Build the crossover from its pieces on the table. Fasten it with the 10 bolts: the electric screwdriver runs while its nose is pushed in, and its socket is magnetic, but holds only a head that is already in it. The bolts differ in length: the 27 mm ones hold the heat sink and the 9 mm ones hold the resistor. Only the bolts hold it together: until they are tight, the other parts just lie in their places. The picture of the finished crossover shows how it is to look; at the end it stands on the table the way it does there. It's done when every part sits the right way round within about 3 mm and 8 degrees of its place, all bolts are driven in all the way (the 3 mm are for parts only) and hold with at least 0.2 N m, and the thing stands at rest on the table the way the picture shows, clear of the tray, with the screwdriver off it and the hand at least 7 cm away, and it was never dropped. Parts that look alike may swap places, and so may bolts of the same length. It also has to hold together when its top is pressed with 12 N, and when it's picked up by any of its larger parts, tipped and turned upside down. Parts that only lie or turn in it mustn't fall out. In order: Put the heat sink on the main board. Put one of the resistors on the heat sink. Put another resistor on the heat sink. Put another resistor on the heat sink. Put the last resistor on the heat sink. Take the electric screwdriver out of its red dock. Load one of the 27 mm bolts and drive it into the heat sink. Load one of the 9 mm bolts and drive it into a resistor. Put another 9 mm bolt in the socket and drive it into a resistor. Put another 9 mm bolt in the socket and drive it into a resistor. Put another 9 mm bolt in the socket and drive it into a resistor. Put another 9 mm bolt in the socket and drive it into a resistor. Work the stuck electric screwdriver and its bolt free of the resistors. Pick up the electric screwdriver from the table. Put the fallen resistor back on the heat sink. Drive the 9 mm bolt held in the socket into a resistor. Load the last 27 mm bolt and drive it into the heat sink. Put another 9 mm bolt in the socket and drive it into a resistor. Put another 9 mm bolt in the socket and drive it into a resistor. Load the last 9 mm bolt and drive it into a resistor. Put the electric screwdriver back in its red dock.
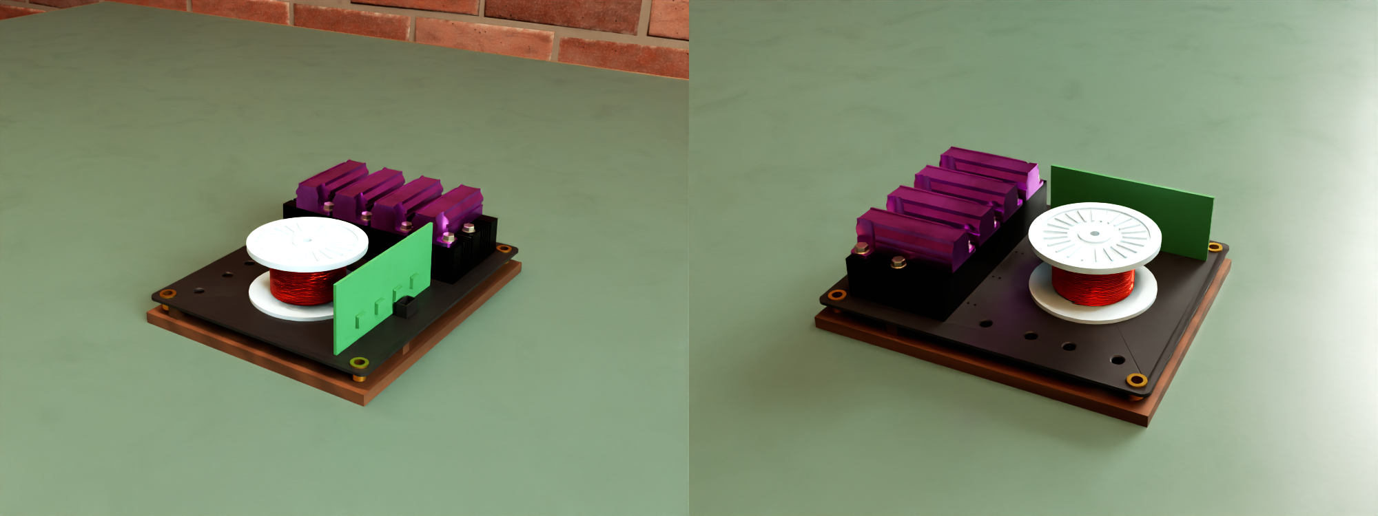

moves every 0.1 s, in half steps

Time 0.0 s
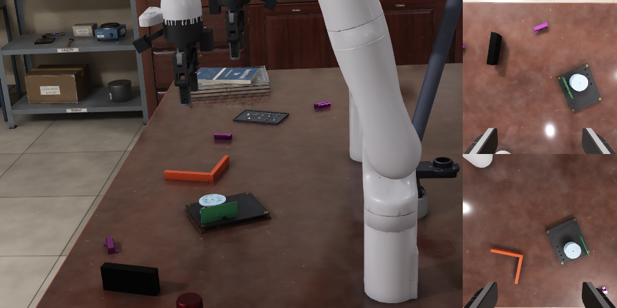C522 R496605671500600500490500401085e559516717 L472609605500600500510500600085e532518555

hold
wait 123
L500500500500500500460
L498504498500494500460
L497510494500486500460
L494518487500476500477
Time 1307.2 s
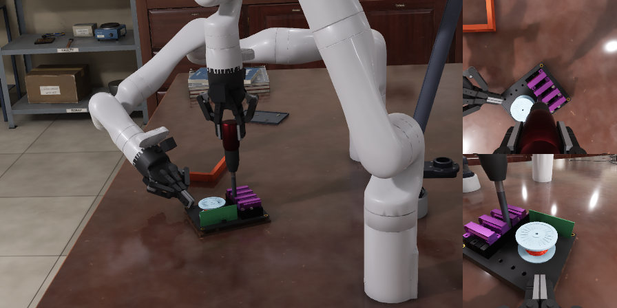C522 R463684649562552441432498427000e473613737 L490642642502600506594500466037e524524579

hold
hold
hold
L497498496
hold
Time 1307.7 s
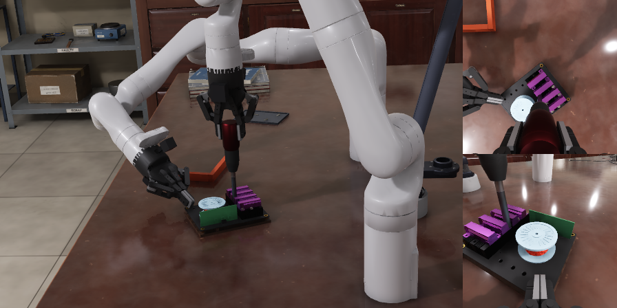C522 R463684649562552441432498427000e473613737 L490642642502600506594500466037e524524579

L495496497
hold
hold
hold
hold
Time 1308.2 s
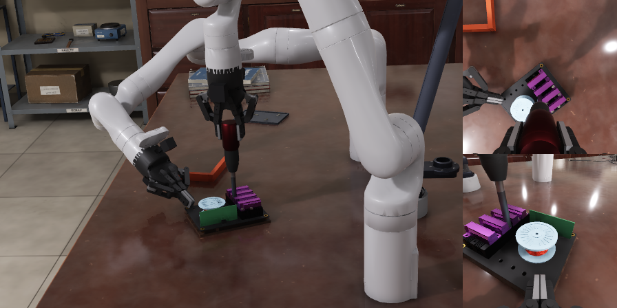C522 R463684649562552441432498427000e473613737 L489642642502600506594500466037e523524579

hold
hold
hold
hold
hold
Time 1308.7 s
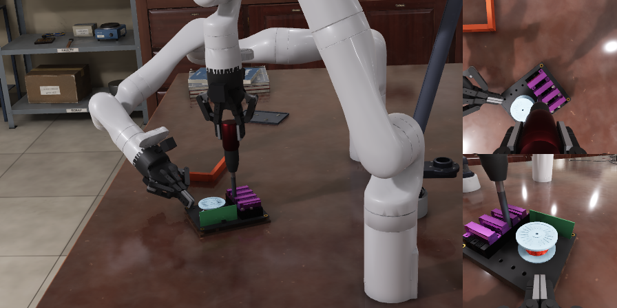C522 R463684649562552441432498427000e473613737 L489642642502600506594500466037e523524579

hold
hold
hold
hold
hold
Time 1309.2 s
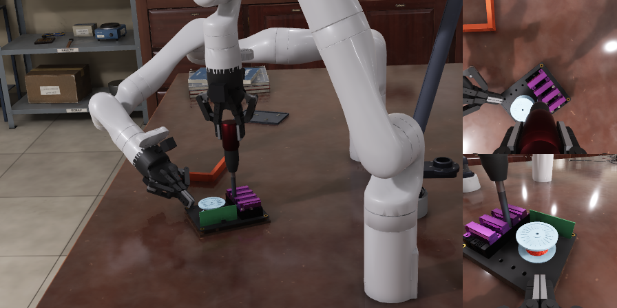C522 R463684649562552441432498427000e473613737 L489642642502600506594500466037e523524579

hold
hold
hold
hold
hold
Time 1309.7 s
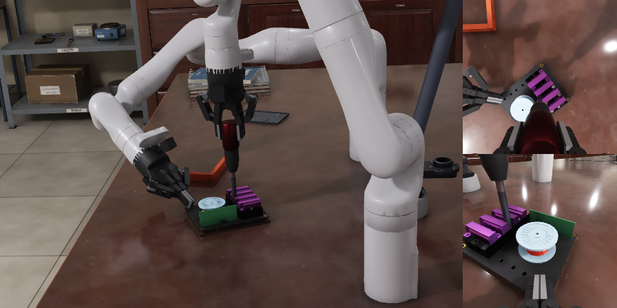C522 R463684649562552441432498427000e473613737 L489642642502600506594500466037e523524579

hold
hold
hold
hold
hold
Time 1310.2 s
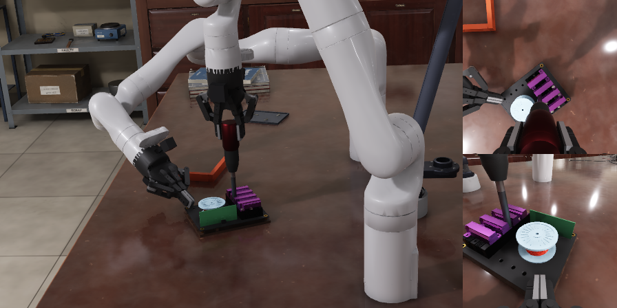C522 R463684649562552441432498427000e473613737 L489642642502600506594500466037e523524579

hold
hold
hold
hold
hold
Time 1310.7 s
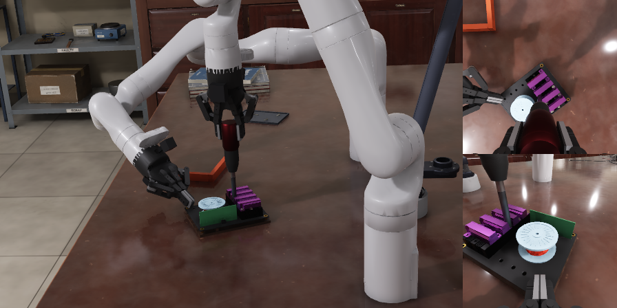C522 R463684649562552441432498427000e473613737 L489642642502600506594500466037e523524579

hold
hold
hold
hold
hold
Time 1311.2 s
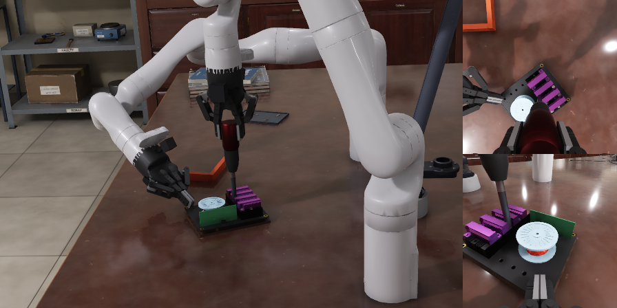C522 R463684649562552441432498427000e473613737 L489642642502600506594500466037e523524579

hold
hold
hold
hold
hold
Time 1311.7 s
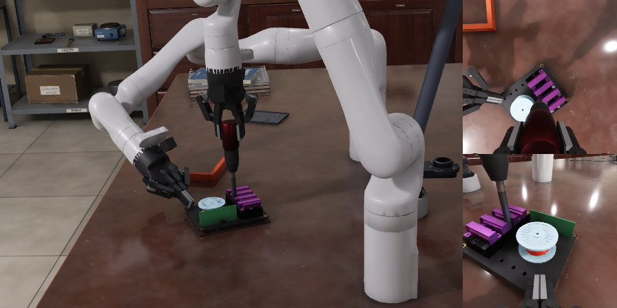C522 R463684649562552441432498427000e473613737 L489642642502600506594500466037e523524579

hold
hold
hold
hold
hold
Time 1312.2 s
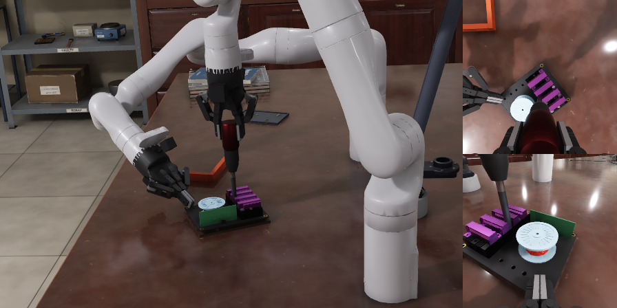C522 R463684649562552441432498427000e473613737 L489642642502600506594500466037e523524579

hold
hold
hold
hold
hold
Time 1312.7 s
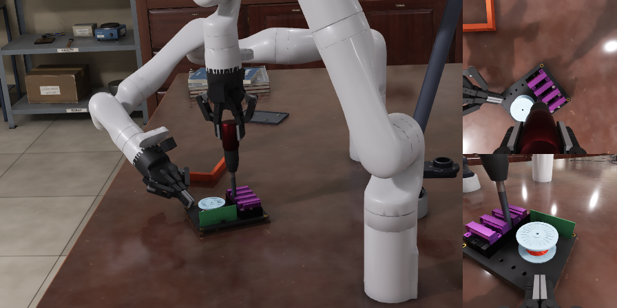C522 R463684649562552441432498427000e473613737 L489642642502600506594500466037e523524579

hold
hold
hold
hold
hold
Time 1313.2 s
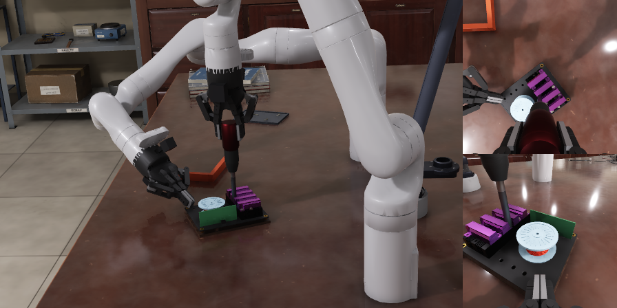C522 R463684649562552441432498427000e473613737 L489642642502600505594500466037e523524579

hold
hold
hold
hold
hold
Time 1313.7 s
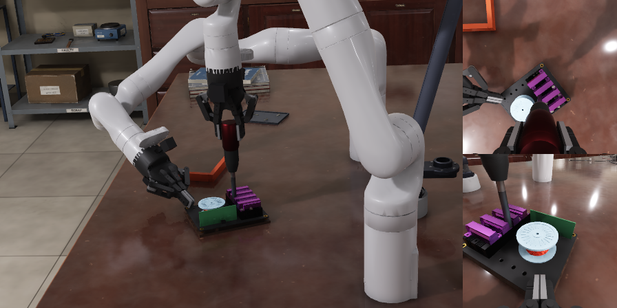C522 R463684649562552441432498427000e473613737 L489642642502600506594500466037e523524579

hold
hold
hold
hold
hold
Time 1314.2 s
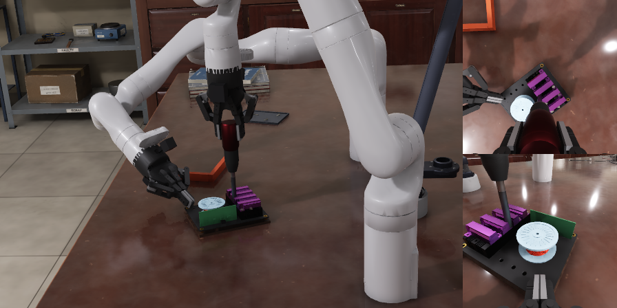C522 R463684649562552441432498427000e473613737 L489642642502600505594500466037e523524579

hold
hold
hold
hold
hold
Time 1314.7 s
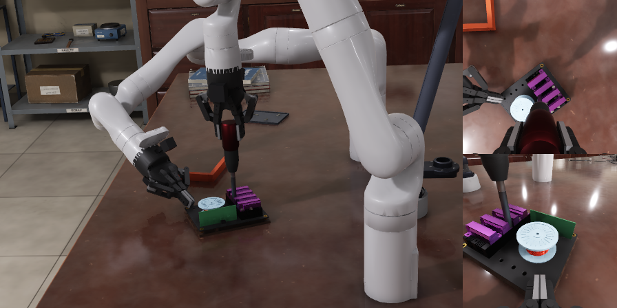C522 R463684649562552441432498427000e473613737 L489642642502600505594500466037e523524579

hold
hold
hold
hold
hold
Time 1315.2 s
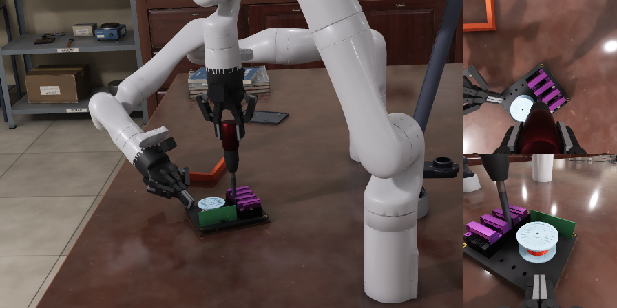C522 R463684649562552441432498427000e473613737 L489642642502600505594500466037e523524579

hold
hold
hold
hold
hold
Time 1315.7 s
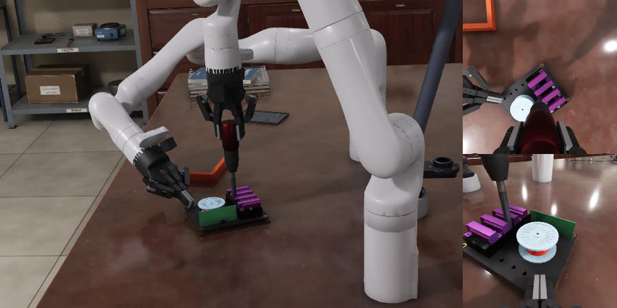C522 R463684649562552441432498427000e473613737 L489642642502600505594500466037e523524579

hold
hold
hold
hold
hold
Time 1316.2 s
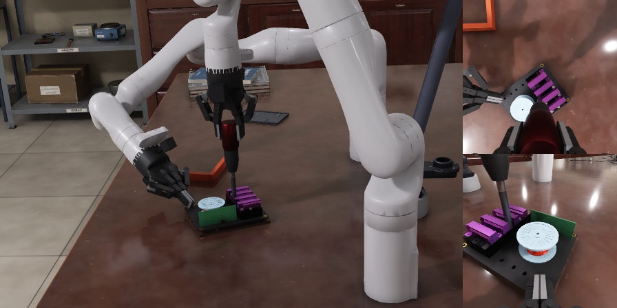C522 R463684649562552441432498427000e473613737 L489642642502600505594500466037e523524579

hold
hold
hold
hold
hold
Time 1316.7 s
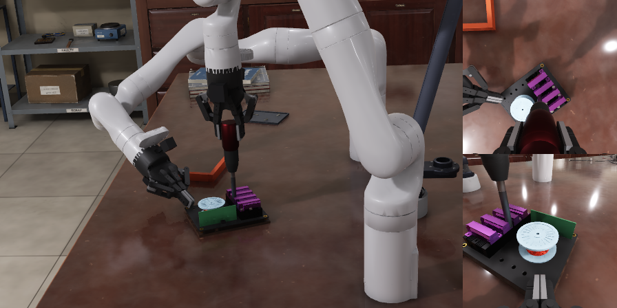C522 R463684649562552441432498427000e473613737 L489642642502600505594500466037e523524579

hold
hold
hold
hold
hold
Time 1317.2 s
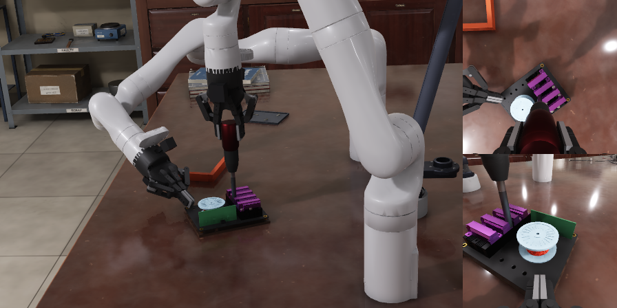C522 R463684649562552441432498427000e473613737 L489642642502600505594500466037e523524579

hold
hold
hold
hold
hold
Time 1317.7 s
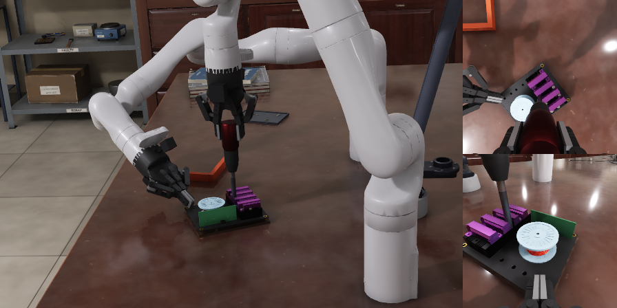C522 R463684649562552441432498427000e473613737 L489642642502600505594500466037e523524579

hold
hold
hold
hold
hold
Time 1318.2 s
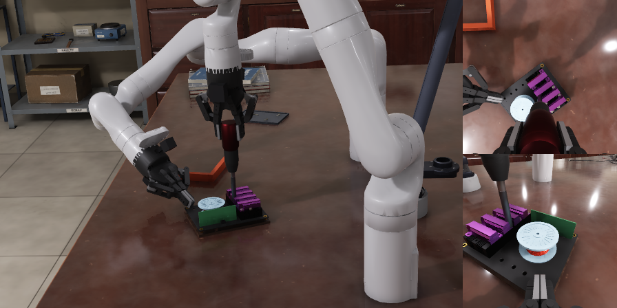C522 R463684649562552441432498427000e473613737 L489642642502600505594500466037e523524579

hold
hold
hold
hold
hold
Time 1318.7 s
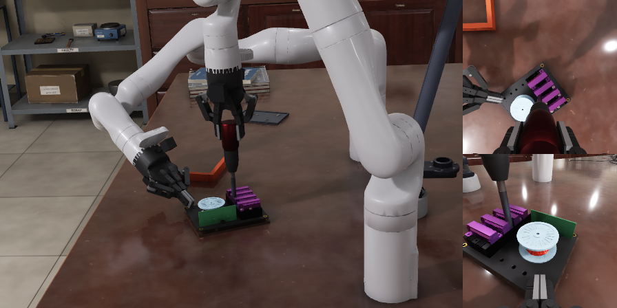C522 R463684649562552441432498427000e473613737 L489642642502600505594500466037e523524579

hold
hold
hold
hold
hold
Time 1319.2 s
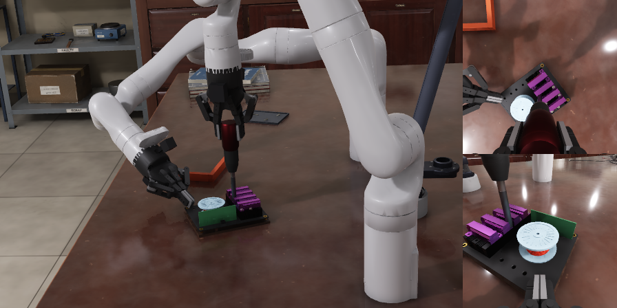C522 R463684649562552441432498427000e473613737 L489642642502600505594500466037e523524579

hold
hold
hold
hold
hold
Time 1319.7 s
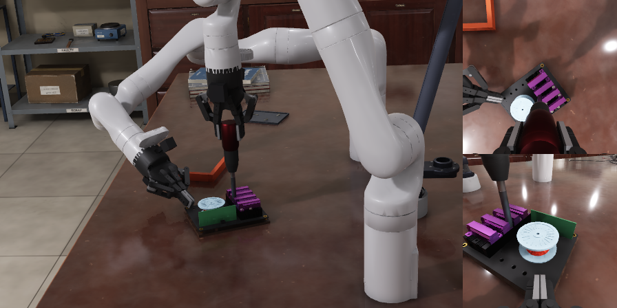C522 R463684649562552441432498427000e473613737 L489642642502600505594500466037e523524579

hold
hold
hold
hold
hold
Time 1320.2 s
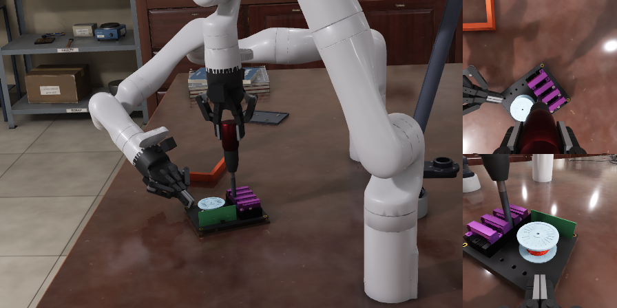C522 R463684649562552441432498427000e473613737 L489642642502600505594500466037e523524579

hold
hold
hold
hold
hold
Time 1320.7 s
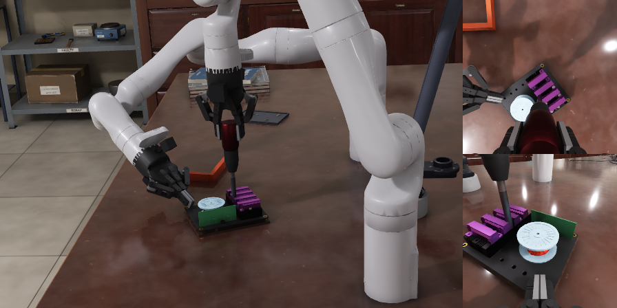C522 R463684649562552441432498427000e473613737 L489642642502600505594500466037e523524579

hold
hold
hold
hold
hold
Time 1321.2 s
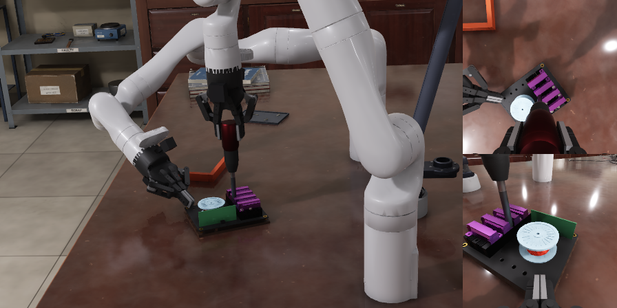C522 R463684649562552441432498427000e473613737 L489642642502600505594500466037e523524579

hold
L500498498498500502515
L500498498498500502507
hold
L502502502
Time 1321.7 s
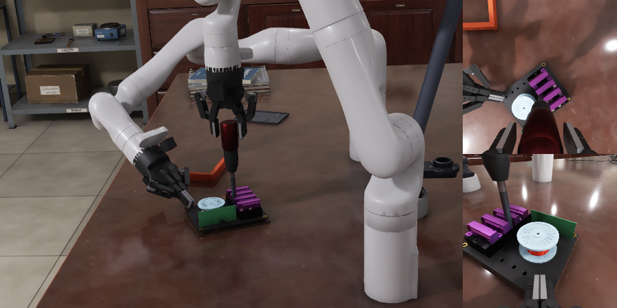C522 R463684649562552441432498427000e473613737 L489641642501600505594501467042e524524579

hold
L502502500498500500500
L502502500496500501500
L502500500494500501500
L500500500492500501500
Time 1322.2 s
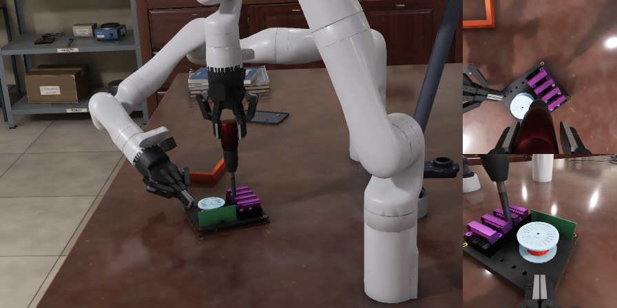C522 R463684649562552441432498427000e473613737 L489642642501600502594500467044e524524580

hold
hold
hold
hold
hold
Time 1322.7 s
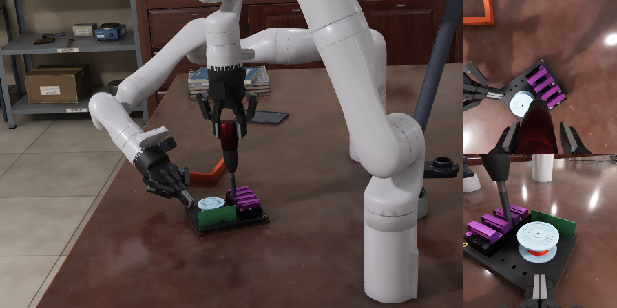C522 R463684649562552441432498427000e473613737 L489642642500600500594500466044e523525582

hold
hold
hold
hold
hold
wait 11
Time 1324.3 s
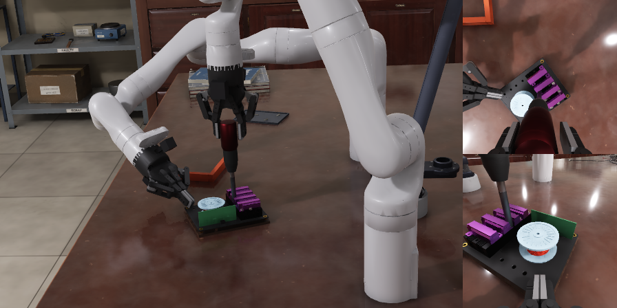C522 R463684649562552441432498427000e473613737 L489642642500600500594500466044e524525582

hold
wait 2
L500500500500500500460
L500500500500500500460
L500500500500500500460
L500502500500500500490
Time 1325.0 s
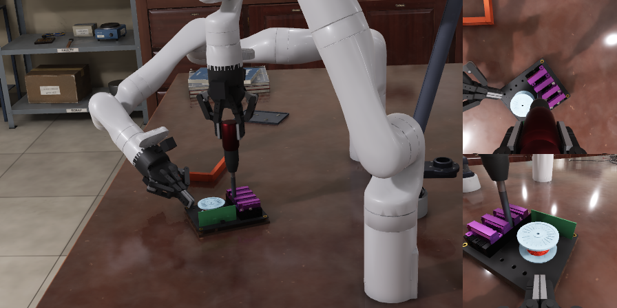C522 R463684649562552441432498427000e473613737 L489642642500600500594500466037e524525582

L500502500500500500490
L500502500500500500490
hold
hold
hold
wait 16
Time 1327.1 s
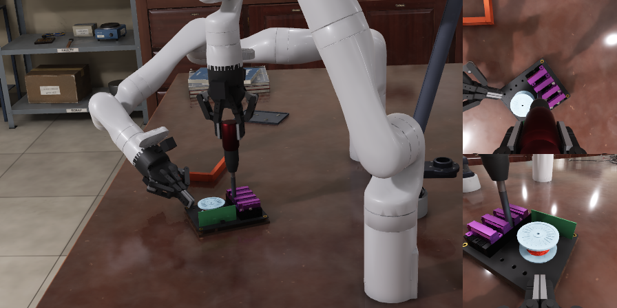C522 R463684649562552441432498427000e473613737 L489642642500600500594500466037e524525582

hold
hold
hold
hold
hold
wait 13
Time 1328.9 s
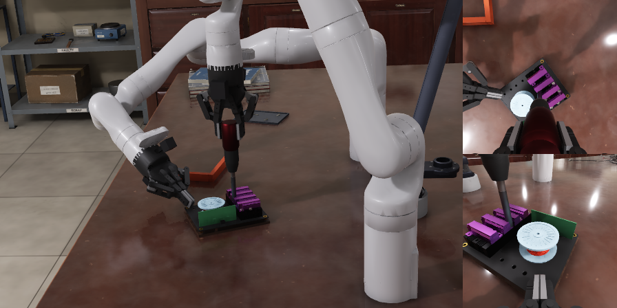C522 R463684649562552441432498427000e473613737 L489642642500600500594500466037e524525582

hold
hold
hold
hold
hold
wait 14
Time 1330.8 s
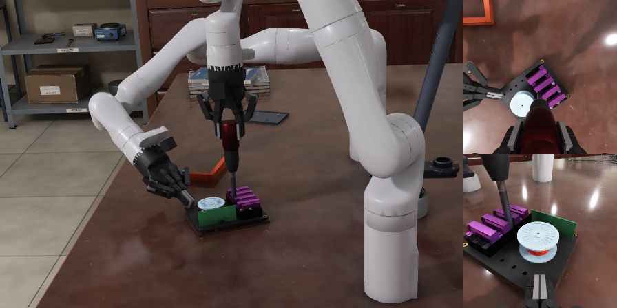C522 R463684649562552441432498427000e473613737 L489642642500600500594500466037e524525582

hold
hold
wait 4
L500500500
hold
L500498500
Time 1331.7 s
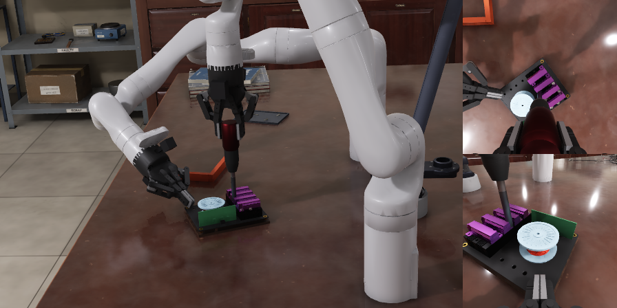C522 R463684649562552441432498427000e473613737 L489642642500600500594500466037e524525582

hold
hold
hold
hold
hold
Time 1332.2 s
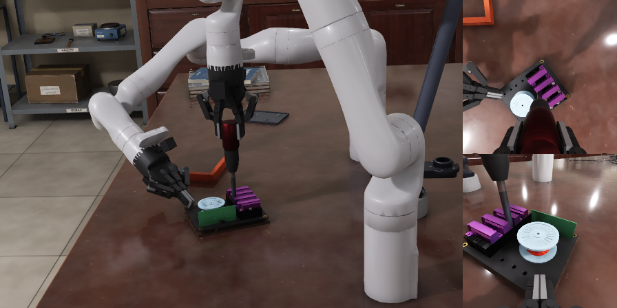C522 R463684649562552441432498427000e473613737 L489642642500600500594500466037e524525582

hold
hold
hold
hold
hold
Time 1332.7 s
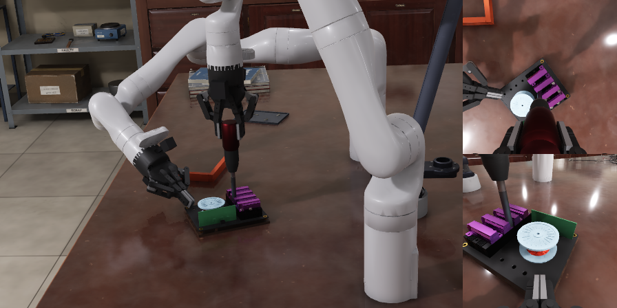C522 R463684649562552441432498427000e473613737 L489642642500600500594500466037e524525582

hold
hold
L500500500
hold
hold
